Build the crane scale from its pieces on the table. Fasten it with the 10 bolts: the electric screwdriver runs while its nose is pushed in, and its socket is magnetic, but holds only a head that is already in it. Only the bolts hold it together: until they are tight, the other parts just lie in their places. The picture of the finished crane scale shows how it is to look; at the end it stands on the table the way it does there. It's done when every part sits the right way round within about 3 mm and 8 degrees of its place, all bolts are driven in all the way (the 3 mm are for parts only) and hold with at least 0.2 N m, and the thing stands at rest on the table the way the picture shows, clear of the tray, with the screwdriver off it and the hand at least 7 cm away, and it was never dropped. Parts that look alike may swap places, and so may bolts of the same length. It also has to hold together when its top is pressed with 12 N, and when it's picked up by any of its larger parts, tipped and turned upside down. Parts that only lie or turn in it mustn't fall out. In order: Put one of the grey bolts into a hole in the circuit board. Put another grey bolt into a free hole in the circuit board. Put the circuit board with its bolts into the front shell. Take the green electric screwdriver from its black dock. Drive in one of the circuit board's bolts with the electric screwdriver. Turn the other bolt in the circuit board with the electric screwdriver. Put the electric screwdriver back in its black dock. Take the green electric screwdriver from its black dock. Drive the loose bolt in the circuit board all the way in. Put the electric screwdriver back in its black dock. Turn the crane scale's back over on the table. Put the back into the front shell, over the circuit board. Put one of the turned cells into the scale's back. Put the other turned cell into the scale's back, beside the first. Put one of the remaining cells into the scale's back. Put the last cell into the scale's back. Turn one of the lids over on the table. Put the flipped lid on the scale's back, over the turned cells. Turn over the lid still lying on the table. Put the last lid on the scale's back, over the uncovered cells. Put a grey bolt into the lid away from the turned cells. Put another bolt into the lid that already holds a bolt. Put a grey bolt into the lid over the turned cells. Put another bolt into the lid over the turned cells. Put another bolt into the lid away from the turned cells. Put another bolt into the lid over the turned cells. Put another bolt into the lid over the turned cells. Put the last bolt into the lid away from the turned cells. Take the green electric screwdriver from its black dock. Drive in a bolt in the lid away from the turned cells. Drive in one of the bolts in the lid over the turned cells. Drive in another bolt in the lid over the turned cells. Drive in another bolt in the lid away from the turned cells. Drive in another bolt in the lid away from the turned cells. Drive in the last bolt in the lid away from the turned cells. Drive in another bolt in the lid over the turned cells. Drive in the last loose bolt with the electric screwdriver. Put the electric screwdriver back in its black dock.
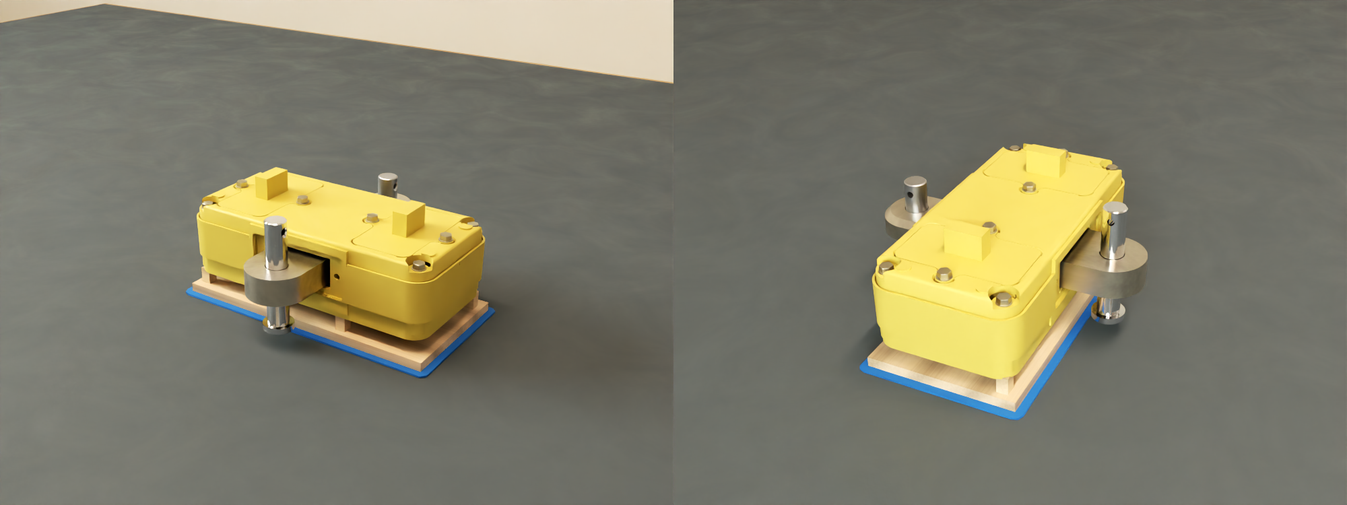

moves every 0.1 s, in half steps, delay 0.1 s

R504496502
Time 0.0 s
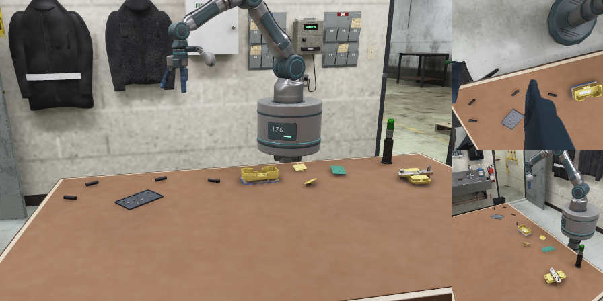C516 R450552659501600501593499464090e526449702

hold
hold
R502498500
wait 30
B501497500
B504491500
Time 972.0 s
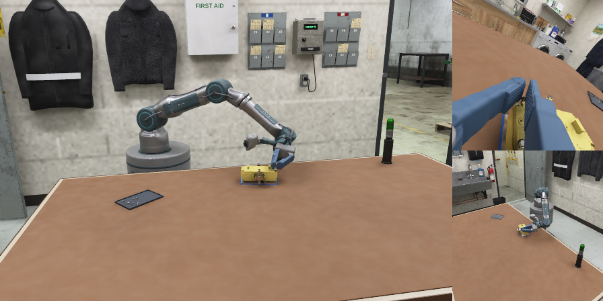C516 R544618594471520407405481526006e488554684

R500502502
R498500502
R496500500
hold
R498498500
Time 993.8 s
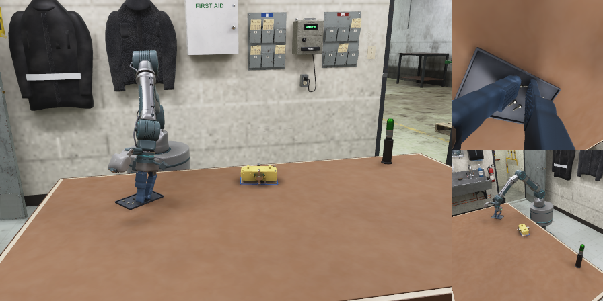C516 R420637555488596476455473415013e414519648

R498498502488500507500
R500500502490500505500
hold
R500500504498500500500
hold
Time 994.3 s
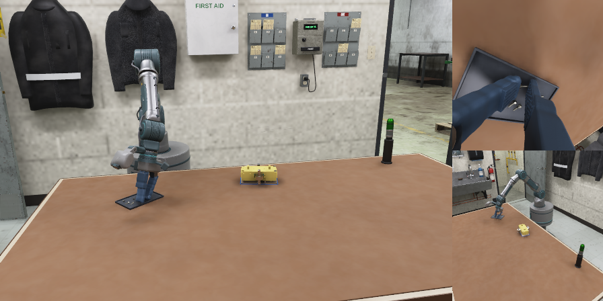C516 R419637555483593468457464417013e415518650

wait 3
R500504502
R500510502
R498514502
R498518502
hold
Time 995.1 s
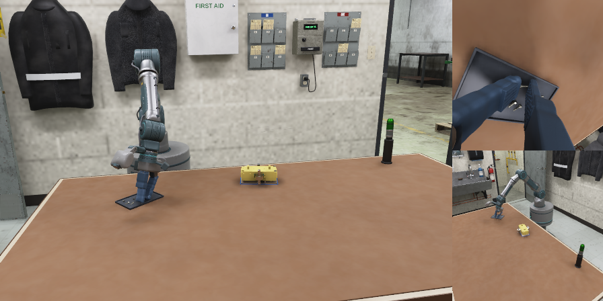C516 R419637555483593468457464418012e415518650

R498518502502500500497
hold
hold
hold
hold
hold
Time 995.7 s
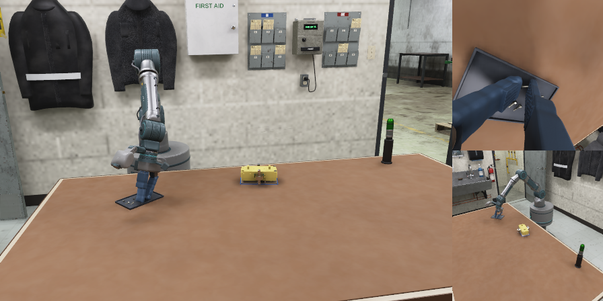C516 R419637555483593468457464418011e415518650

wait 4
R496518502506500498500
R496516502516500493500
R496516502527500487500
R498514500529500485500
R498512500529500485500
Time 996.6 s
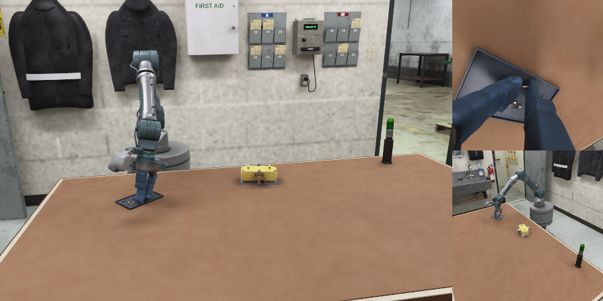C516 R419637555488597477455474414011e413520647

R498512500529500485500
R498510500529500485500
R498510502527500485500
R498510502527502485500
R500510502527500485500
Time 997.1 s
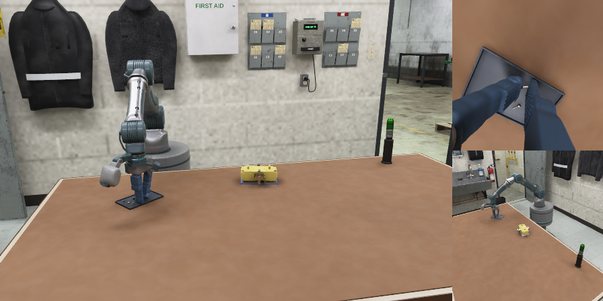C516 R420637555502600503454503411010e409529638

R500510502523500489495
R500512502510500495495
R500512502502500498495
hold
R500510504502500498500
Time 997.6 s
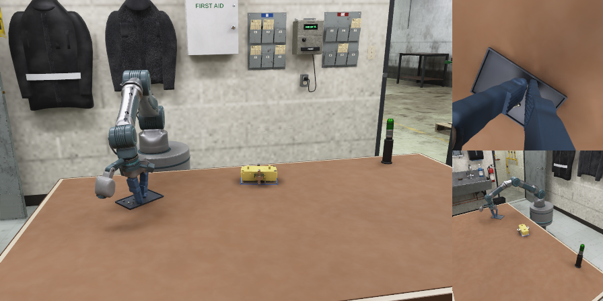C516 R420636555510598518454520413000e407538632

R500504504508500496500
R498502504510500495500
hold
hold
R500502504
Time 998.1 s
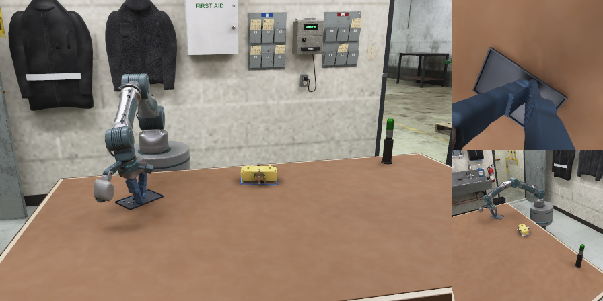C516 R420636555513597523455526415000e406541630

R500496502
hold
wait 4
R498500504
R498502504
R498506504
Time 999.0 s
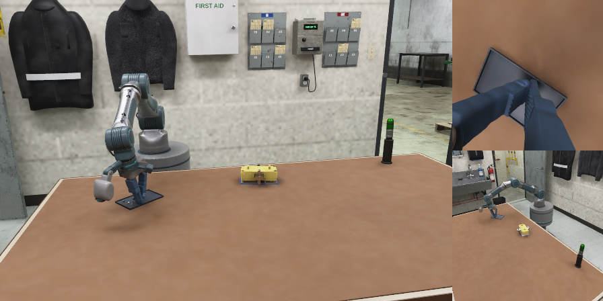C516 R420636555513597523455526415000e406541630

R498506504502500500500
hold
hold
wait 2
R498504504
R498502504
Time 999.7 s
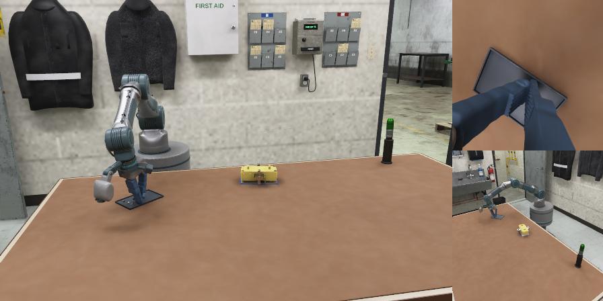C516 R420636555513596523455526415000e406542630

R498500504
R498498506
hold
R498498504498500500500
R500498502498500502500
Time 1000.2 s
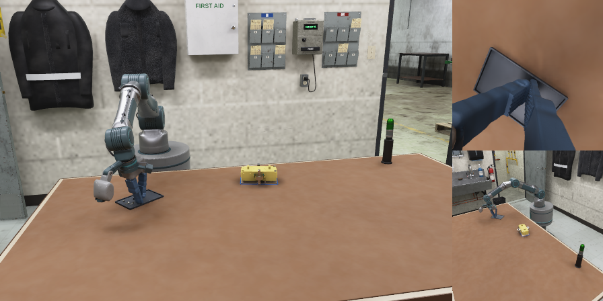C516 R419636555513596523455526415000e406541630

R500496502496500502500
R500494500
R498494500498500502500
R498496500498500502500
R498496500
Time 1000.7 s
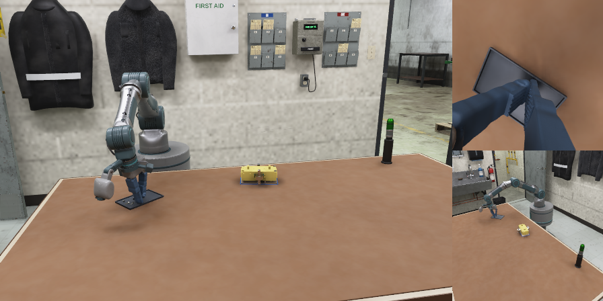C516 R419636555511597521455524414000e406540631

R498494500
R496494498498500500500
R498492500494500502500
R498488500492500504500
R500484502488500507509
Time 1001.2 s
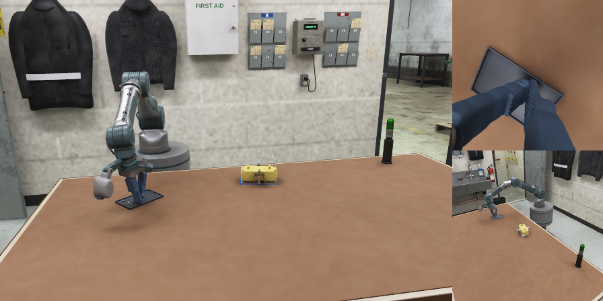C516 R419635554510598519454522414000e406539632

R500480500484500509500
R504476500484498505500
R508482500495494490500
R514488503508488470508
R522488503515478445500
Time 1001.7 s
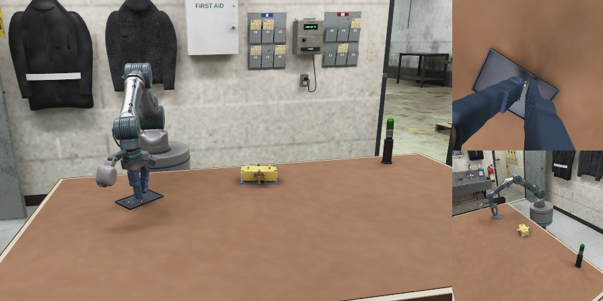C516 R420631554508599509456512411008e407531637

R526484505512472425500
R520484507503472410500
R514486507489478405500
R508488502473486404500
R502492500461494410500
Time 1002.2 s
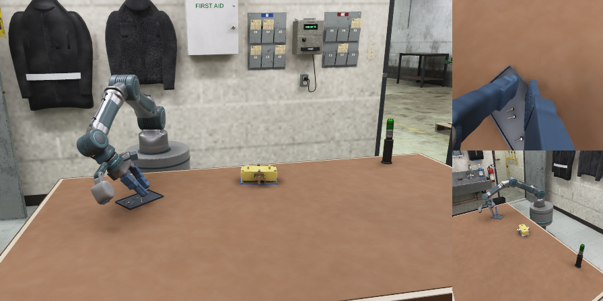C516 R426628554563575521493533406016e392543629

R498496498458502422500
R496502496463506440500
R498504498476506463500
R498504500489504481500
hold
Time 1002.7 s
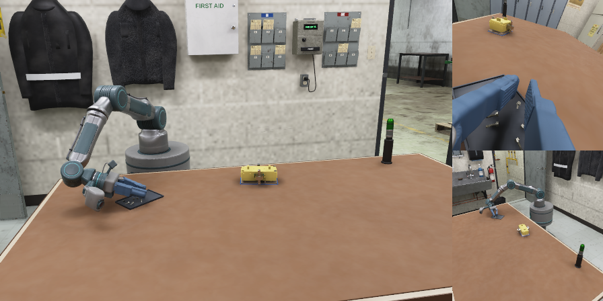C516 R426628553595531505504502400016e380552627

hold
R500498502
hold
hold
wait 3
R500498502500500500496
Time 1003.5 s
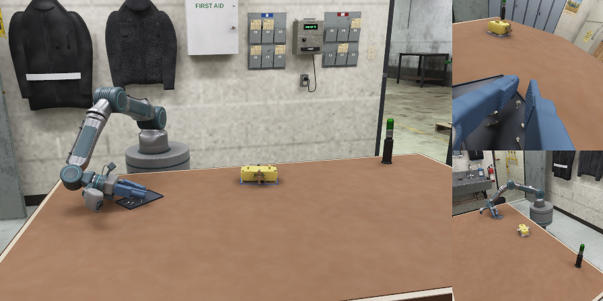C516 R426629553596528504504500400016e380553626

R500500504
R498504506
R498506506
R498508506
R500508506
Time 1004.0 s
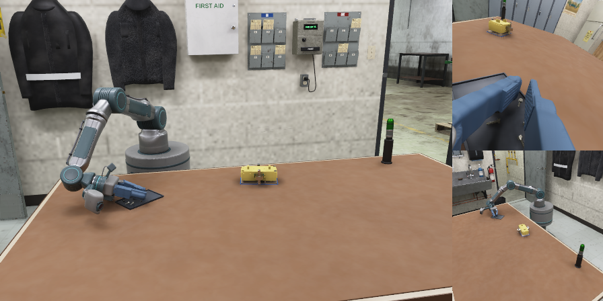C516 R425630554596528504504501400012e380554626

R500506506
R500502504
R500500504500498500500
R500498502500498500497
hold
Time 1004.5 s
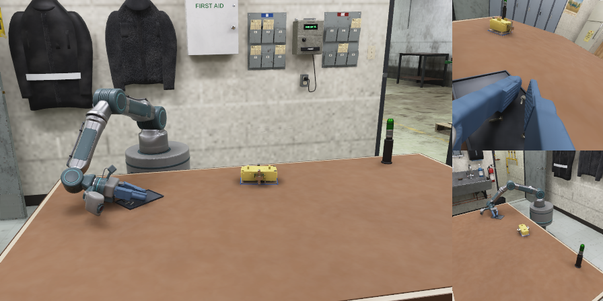C516 R425632555596528504505501400012e379555626

hold
R500498502500500500492
hold
hold
hold
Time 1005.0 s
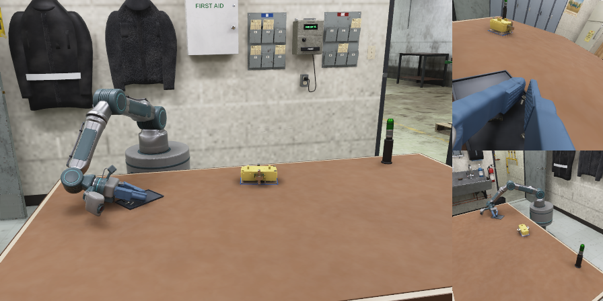C516 R425632554596528505505501400006e379555626

hold
R500494502
R500492502
R500484502
R500476502
R500470502
R500472502
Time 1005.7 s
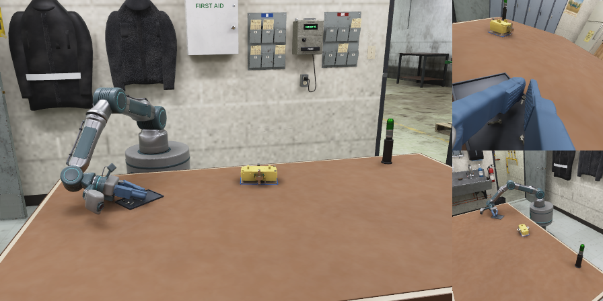C516 R425629554596528505505501400006e380554626

R500482502
hold
hold
hold
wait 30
R506496506498498500500
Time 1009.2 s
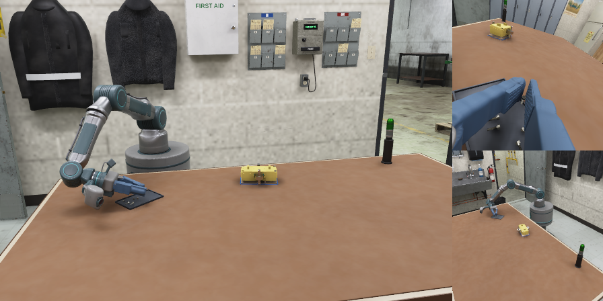C516 R425626554596528505505501400006e380551627

R515494513498496500500
R537490522498492500500
R562488535498486498500
R582486546498480496500
R589484553498478496500
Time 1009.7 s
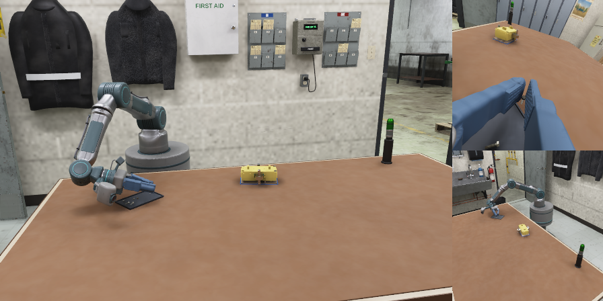C516 R435625560595528511512499401006e384549627

R591482555498476496500
R591484553496476496500
R592484551496478496500
R592482551496478496500
R593482553498478496500
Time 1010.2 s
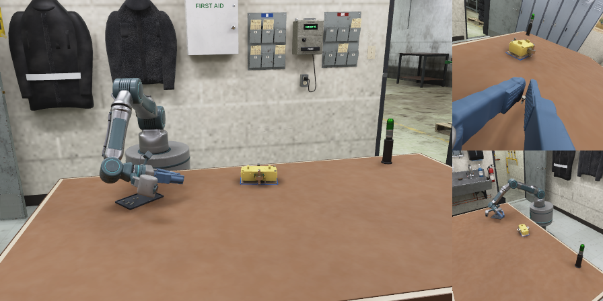C516 R459621573592525530532496405006e398545628

R594484551498476496500
R592482549498478494500
R590480547498478494500
R590478549498478494500
R590478549498478496500
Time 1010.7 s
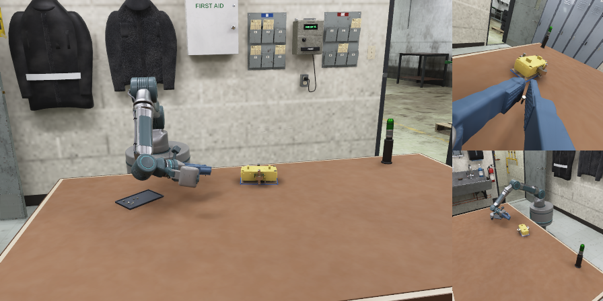C516 R484617585585522548551493414006e414545629

R590480551498478496500
R589482553498478494500
R585484552498478494500
R580486548498480494500
R566490537498484496500
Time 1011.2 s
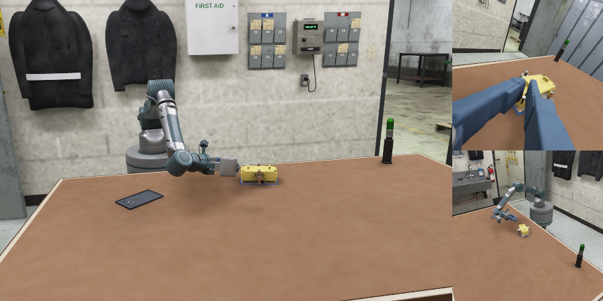C516 R507613598574520565567489427006e430547632

R547492526500490498500
R525492515500496498500
R510494507
hold
R498498502500500500500
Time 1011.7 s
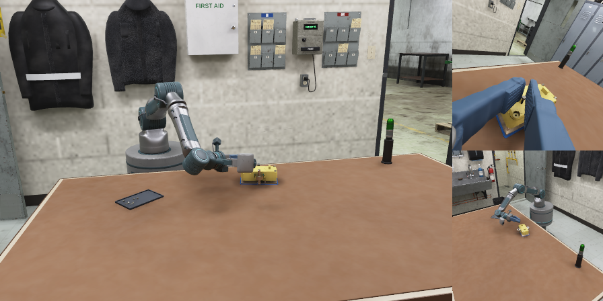C516 R516612603570519569572487431006e438550633

hold
hold
R500496502
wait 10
R498500502
R498504502
R498508502
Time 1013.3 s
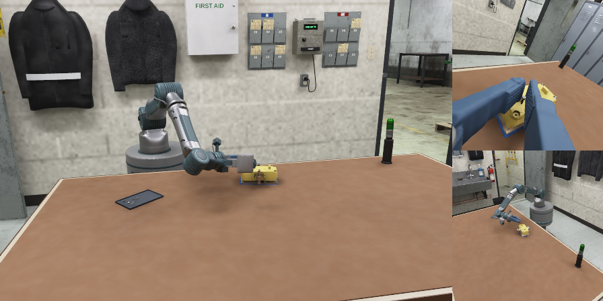C516 R516612603570519569572488431006e438551633

R500508502
R500508500
R500508500
R498508502
R498508502
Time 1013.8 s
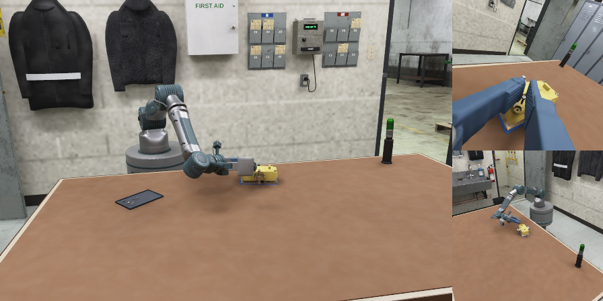C516 R516615602570519569572487431006e438553632

R498508502
R500506502
R500506502
R500506502
R500504502
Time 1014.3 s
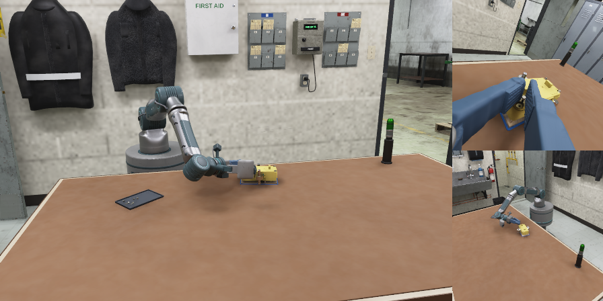C516 R516618602570519569572488431006e438555632

R498502502
R498502504
R500500504
R500500504
R500500502
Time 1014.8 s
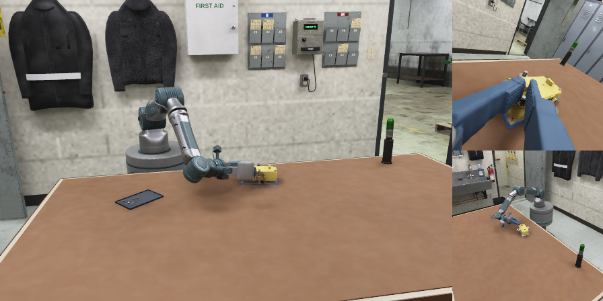C516 R516619602570519569572488431006e439555631

R500500502
R502498504
hold
R500498504
R500500502
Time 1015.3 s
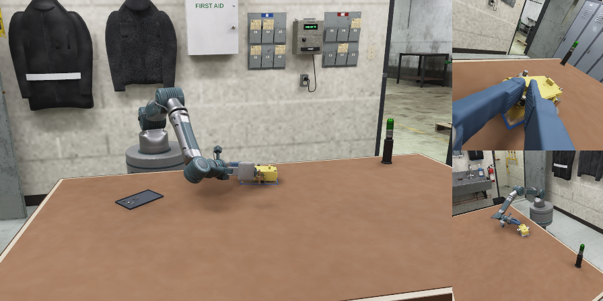C516 R517620603570519569572487431006e439556631

hold
R500498502
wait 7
R498498502
hold
R498498500
hold
hold
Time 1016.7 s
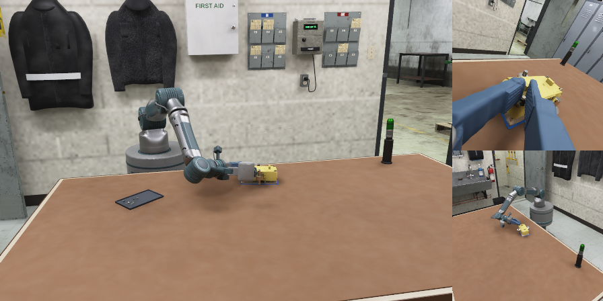C516 R517620602570519569572488431006e439556631

R498498502
hold
hold
R500498504
hold
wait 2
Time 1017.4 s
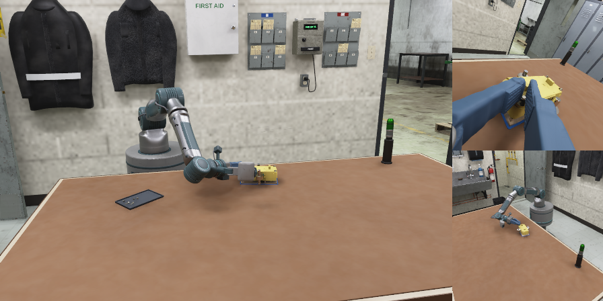C516 R517620603570519569572488431006e439556631

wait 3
R500496502
hold
R502498502
hold
hold
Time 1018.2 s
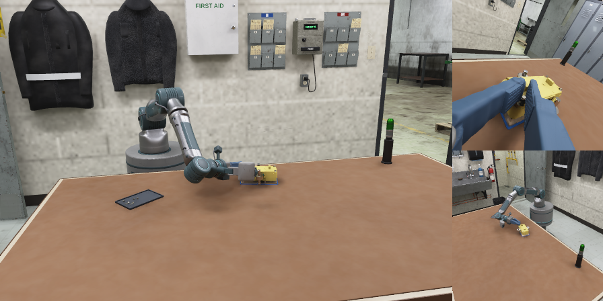C516 R517620602570519569572488431006e439556631

R498498502
R498498504
R496498504
hold
R496498504
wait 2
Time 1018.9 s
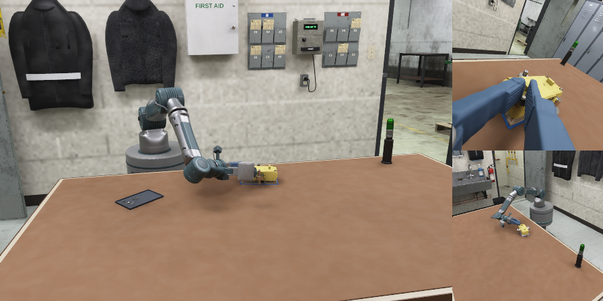C516 R517620603570519569572488431006e439556631

R500498502
R502498502
hold
R500498502
hold
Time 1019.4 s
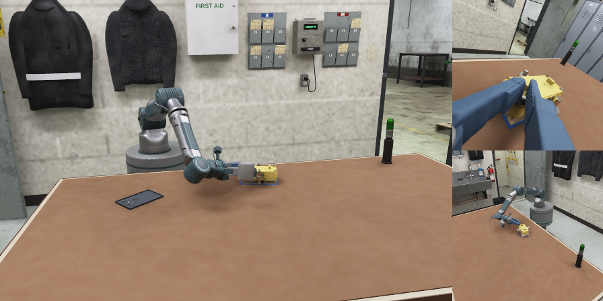C516 R517620603570519569572488431006e439556631

hold
hold
hold
hold
hold
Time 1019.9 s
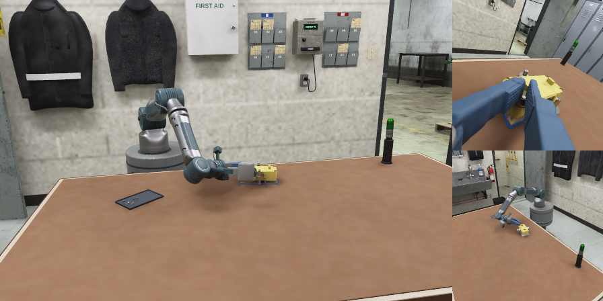C516 R517620603570519569572488431006e439556631

hold
R498498504
R498498502
hold
hold
